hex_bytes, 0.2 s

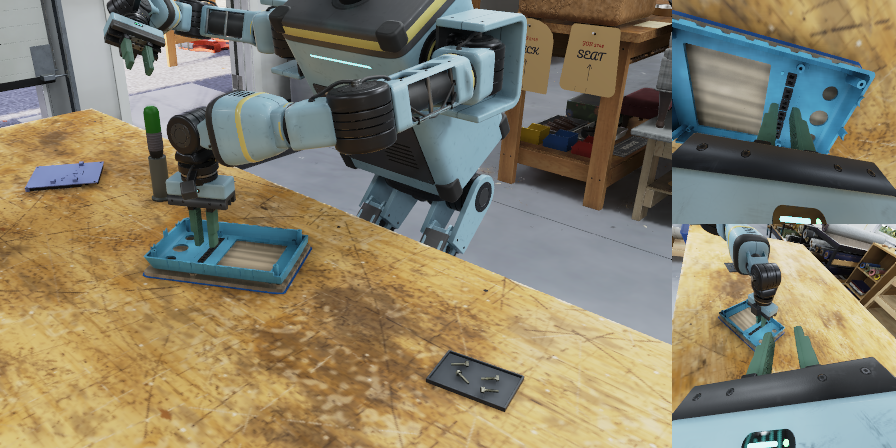R -388 279 1298, 28 41 -87, -78 -43 -46, 29. L -243 550 1077, 0 100 0, -97 0 24, 17. Base. Camera 597, 0 44 90, 100 1 0

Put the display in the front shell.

5E483477C8586678C5AF884F73E6F7800800800D7A800800800
